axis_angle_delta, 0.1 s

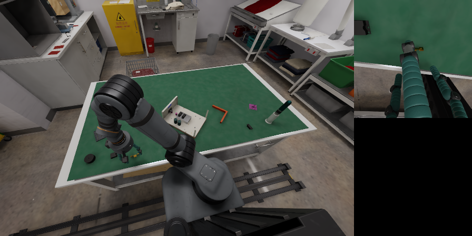R 314 359 68, 0 0 -100, 81 -59 0, 81. Base. Camera 12 152 764, 58 -13 -80, -22 -98 0

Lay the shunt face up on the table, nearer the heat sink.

position: -0.1 -0.2 -0.4; rotation: 0.00 0.00 1.00 18.9
